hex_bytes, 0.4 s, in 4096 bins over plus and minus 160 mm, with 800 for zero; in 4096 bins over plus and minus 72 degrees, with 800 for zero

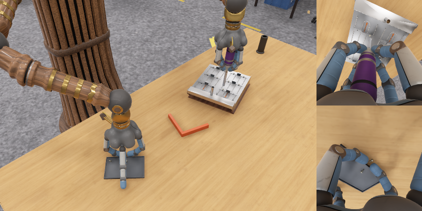R -126 868 656, -1 100 0, 100 1 4, 12, tips 0 -16 163, 143 0 160, 0 16 163, -142 0 161. L 304 679 998, 5 100 -3, -82 2 -57, 19, tips 0 20 177, 21 0 177, 1 -18 177, -17 0 178. Base. Camera 1630, 0 68 74, 100 0 0

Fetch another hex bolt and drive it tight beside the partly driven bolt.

8028027D3800800800EF48008008008008008008008008007F78007E8800800800800800800FAD800800800800800800800800800800800800800800800
